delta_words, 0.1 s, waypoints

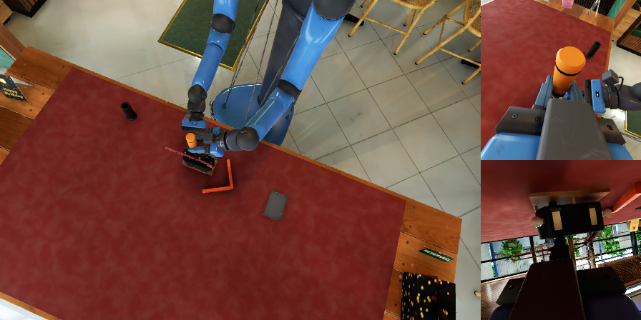R -121 1064 385, -8 49 -87, 100 1 -9, 0. L -105 931 355, -84 53 9, 10 -1 100, 32. Base. Camera 1154, 7 95 31, 100 -7 0

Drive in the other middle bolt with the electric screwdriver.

R down 7 away 1 tipaway 1 open 1 L left 1 down 2 near 1 tipnear 1 close 32 B500500500
